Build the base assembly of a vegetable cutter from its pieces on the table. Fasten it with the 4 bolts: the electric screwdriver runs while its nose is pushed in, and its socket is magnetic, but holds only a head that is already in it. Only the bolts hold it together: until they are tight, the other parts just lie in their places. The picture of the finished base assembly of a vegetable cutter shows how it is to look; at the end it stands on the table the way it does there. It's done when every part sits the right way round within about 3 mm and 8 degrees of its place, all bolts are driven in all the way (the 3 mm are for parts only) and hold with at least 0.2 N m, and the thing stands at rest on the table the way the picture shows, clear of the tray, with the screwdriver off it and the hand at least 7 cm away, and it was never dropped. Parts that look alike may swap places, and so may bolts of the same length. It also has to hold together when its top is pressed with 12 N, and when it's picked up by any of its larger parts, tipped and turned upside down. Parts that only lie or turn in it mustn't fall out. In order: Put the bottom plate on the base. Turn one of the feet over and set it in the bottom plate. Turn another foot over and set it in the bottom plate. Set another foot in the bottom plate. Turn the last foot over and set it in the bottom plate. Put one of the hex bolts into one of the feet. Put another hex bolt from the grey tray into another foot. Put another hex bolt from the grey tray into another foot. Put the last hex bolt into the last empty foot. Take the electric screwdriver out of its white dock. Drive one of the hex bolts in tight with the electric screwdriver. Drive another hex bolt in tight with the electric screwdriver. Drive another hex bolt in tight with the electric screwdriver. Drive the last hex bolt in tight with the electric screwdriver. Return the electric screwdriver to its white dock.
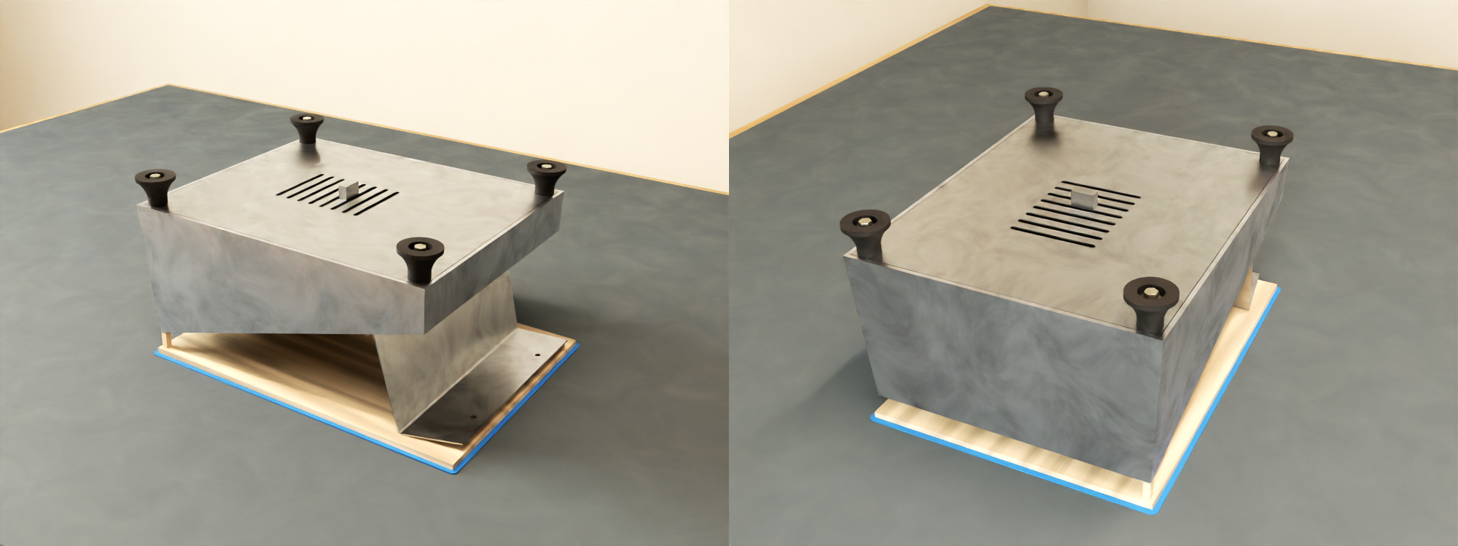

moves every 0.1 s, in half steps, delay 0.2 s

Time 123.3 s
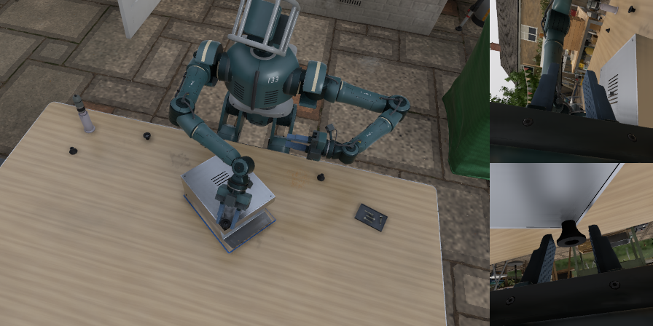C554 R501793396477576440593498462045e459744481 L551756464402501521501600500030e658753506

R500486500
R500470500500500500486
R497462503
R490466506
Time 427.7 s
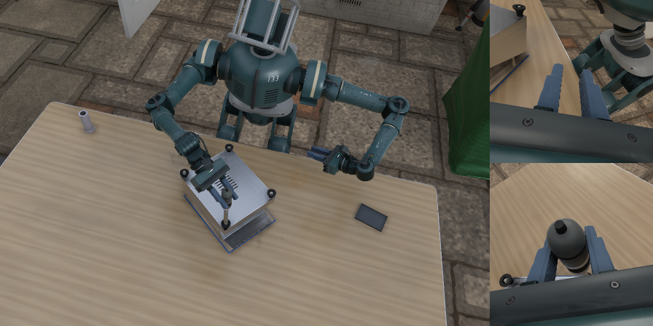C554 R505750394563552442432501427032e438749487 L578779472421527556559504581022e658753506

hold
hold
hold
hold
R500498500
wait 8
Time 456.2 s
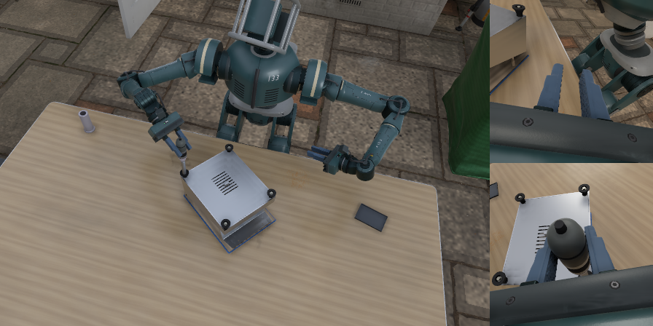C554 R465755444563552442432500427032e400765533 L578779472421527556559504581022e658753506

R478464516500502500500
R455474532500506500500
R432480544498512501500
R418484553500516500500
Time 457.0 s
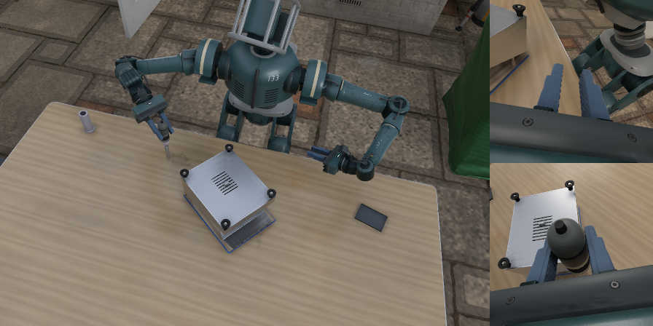C554 R445747457554552433422500437032e395753560 L578779472421527556559504581022e658753506

R408500560500524500500
R404500561500526500500
R404502561501526502500
R404502561501524502500
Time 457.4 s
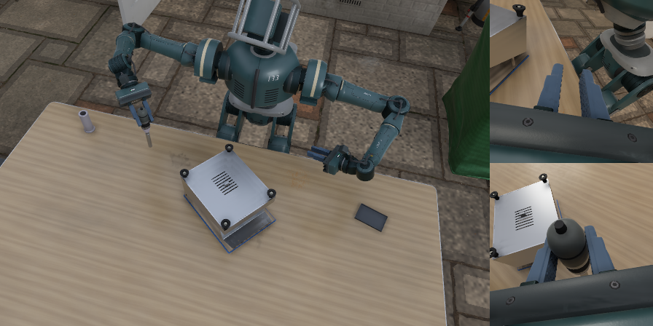C554 R425747470541551425412500452032e403736587 L578779472421527556559504581022e658753506

R405502559500524500500
R405504559500524500500
R406506561502524499500
R405510563502524499500
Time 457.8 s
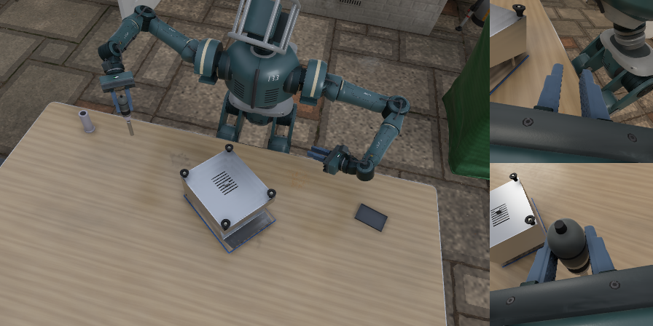C554 R405747483527551418405500469032e411732600 L578779472421527556559504581022e658753506

R407512563500524500500
R407512563501526502500
R404512561501526502500
R406512561500524500500
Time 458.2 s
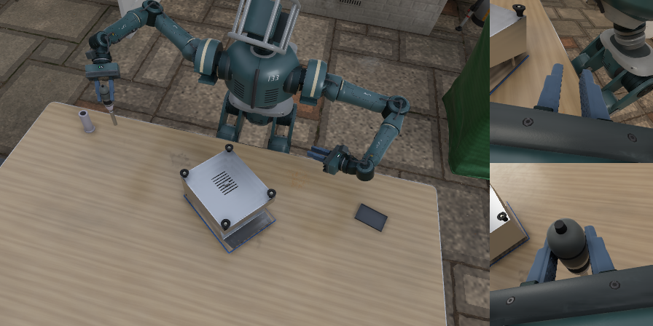C554 R384750496512551415401501486032e417732607 L578779472421527556559504581022e658753506

R406514561500524500500
R406514561500526500500
R408518560500526500500
R408524560500524500500
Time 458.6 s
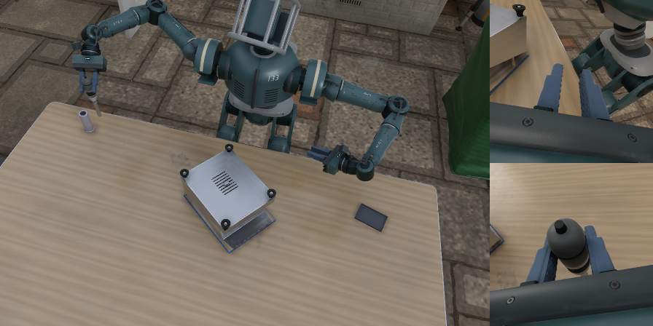C554 R367752508499552414400500502032e419732609 L577779472421527556559504581022e658753506

R418532553500520500500
R433540543500514500500
R455546527501508502500
R479544511
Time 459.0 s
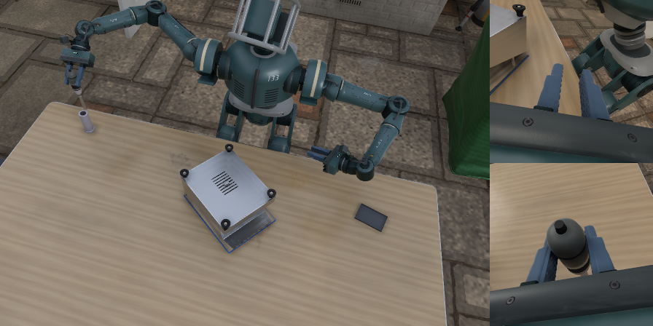C554 R348757520485551416402501518032e418734609 L578779472421527556559504581022e658753506

R496540502
R503534501
R503524501
R500510500
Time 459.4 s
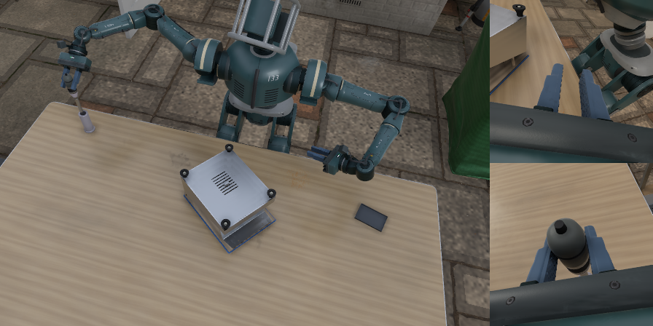C554 R342768524481552416402500522032e417739609 L578779472421527556559504581022e658753506

hold
hold
hold
hold
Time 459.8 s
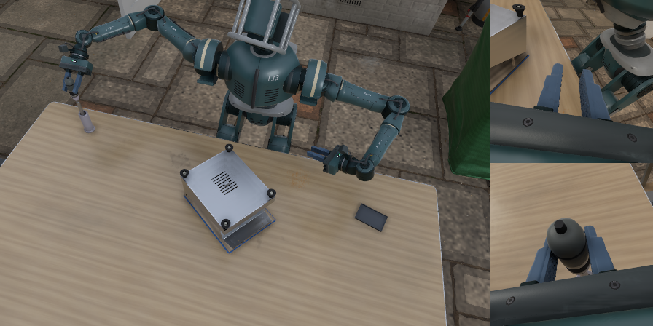C554 R342770524481552416402500522032e416739609 L578779472421527556559504581022e658753506

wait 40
R503506501
R503518503
R503534503
R501550502
R500562500
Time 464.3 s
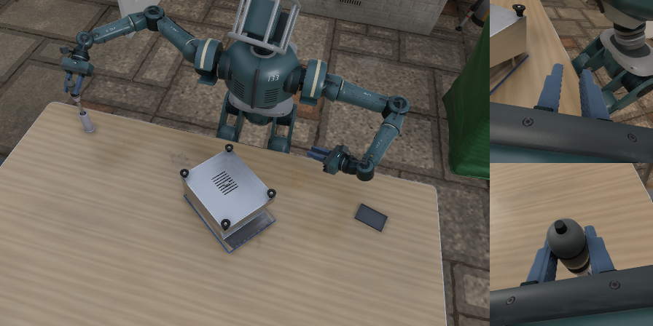C554 R342773524481552416402500522032e417740609 L578779472421527556559504581022e658753506

R500568500
R500560500
R500548500
R500534500
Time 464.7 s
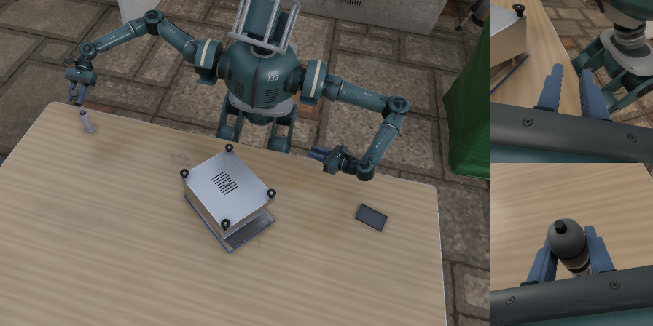C554 R342788524481551416402500522032e416746609 L577779472421527556559504581022e658753506

R500522500
R500512500
hold
hold
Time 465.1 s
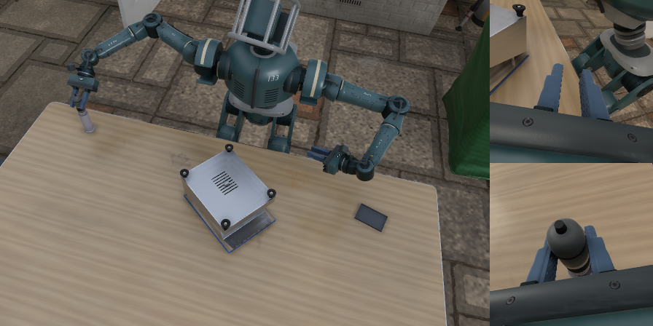C554 R342793524481552416402500522032e415748608 L578779472421527556559504581022e658753506

hold
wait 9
R502500499499500498526
hold
R500500500500500500500
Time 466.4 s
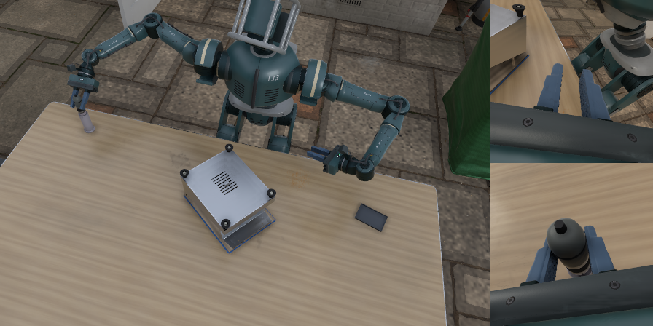C554 R342794524482552416402500522037e415748608 L578779472421527556559504581022e658753506

hold
hold
hold
R501496508e505506507
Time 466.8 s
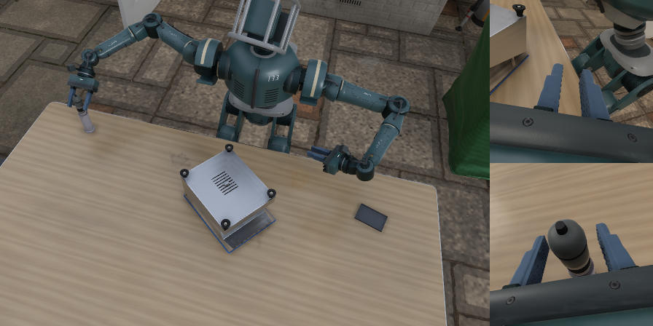C554 R342794524482552416402500522058e415748608 L578779472421527556559504581022e658753506

R506486524
R510476539
R512468549
R508466555
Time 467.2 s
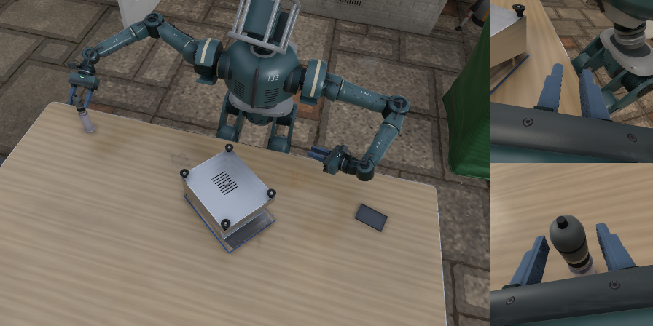C554 R343791528481552416402500522058e417748611 L578779472421527556559504581022e658753506

R503468559
R487480557
R465498556
R454508545
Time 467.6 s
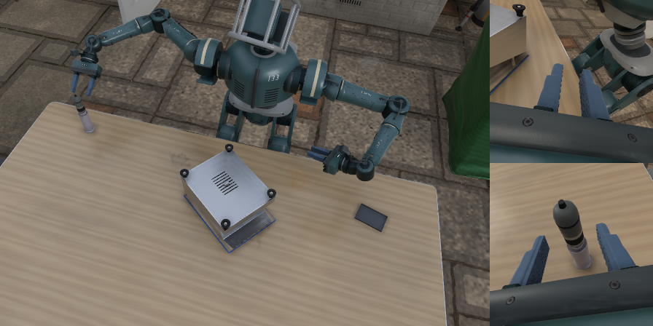C554 R343785541481552416402500522058e422746615 L578779472421527556559504581022e658753506

R460508534
R476504521
hold
hold
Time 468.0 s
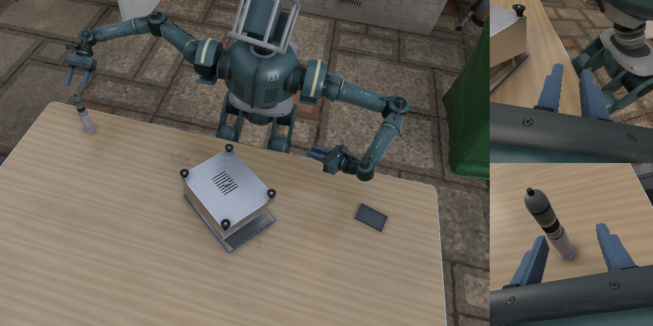C554 R335786548482551416402501522058e418749612 L578779472421527556559504581022e658753506

hold
hold
hold
hold
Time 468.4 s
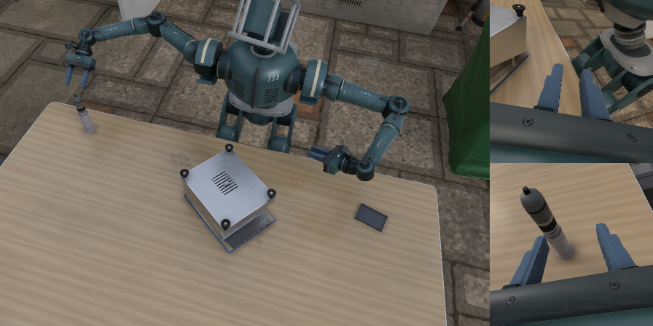C554 R335786548482552416402501522058e418749612 L578779472421527556559504581022e658753506

hold
hold
hold
hold
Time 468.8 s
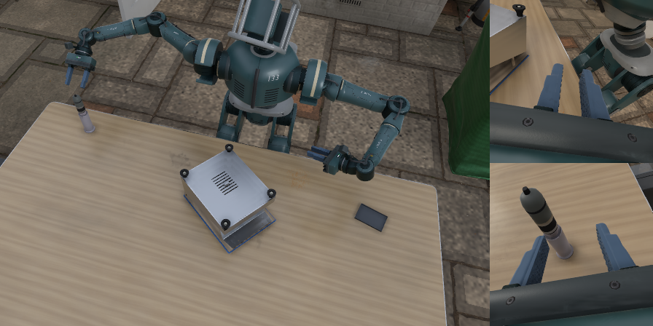C554 R335786548482552416402501522058e418749612 L578779472421527556559504581022e658753506

done
